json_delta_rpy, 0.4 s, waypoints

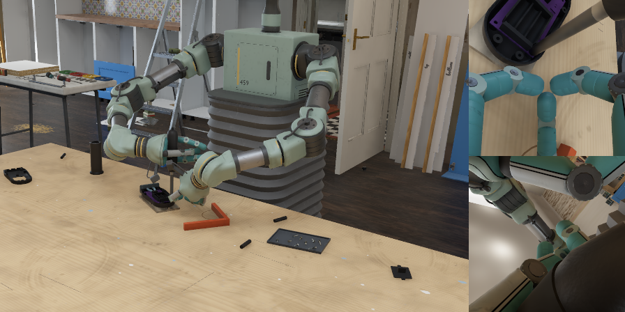R 441 36 172, -50 87 -5, -87 -50 -2, 27, tips 0 27 134, 13 12 155, -18 8 155. L 477 9 44, -36 -72 -59, -50 -39 77, 8, tips 0 12 133, 10 -6 133, -10 -6 133. Base. Camera 1780 1125 689, -78 -56 -29, -59 81 3

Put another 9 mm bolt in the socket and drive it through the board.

{"right": {"position": {"x": -13.4, "y": -11.2, "z": -5.0}, "rotation": {"roll": 5.3, "pitch": -4.3, "yaw": 0.3}, "grip": 0.20, "thumb": {"thumb_x": 2.0, "thumb_y": 8.5, "thumb_z": -7.3}, "index": {"index_x": 2.2, "index_y": -7.4, "index_z": -0.3}, "middle": {"middle_x": 3.4, "middle_y": -1.6, "middle_z": -0.8}}, "left": {"position": {"x": 1.2, "y": 0.0, "z": -0.9}, "rotation": {"roll": 0.0, "pitch": 0.1, "yaw": 0.0}, "thumb": {"thumb_x": 0.0, "thumb_y": 0.1, "thumb_z": -0.1}, "index": {"index_x": 0.4, "index_y": 0.0, "index_z": 0.0}, "middle": {"middle_x": -0.1, "middle_y": -0.2, "middle_z": 0.0}}, "base": {"forward": 0.0, "left": 0.1, "turn_left": 0.0}}
